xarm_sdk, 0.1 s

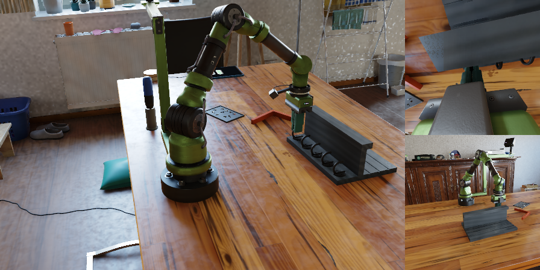R 408 164 822, 0 0 -100, 9 -100 0, 6. Camera -171 -1057 1447, 18 88 -44, 97 -22 -4
arm.set_servo_cartesian([408.1, 164.0, 821.6, -179.8, 0.1, 4.9])
arm.set_gripper_position(56)

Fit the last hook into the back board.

arm.set_servo_cartesian([407.6, 164.8, 818.5, -179.8, 0.0, 4.9])
arm.set_gripper_position(3)
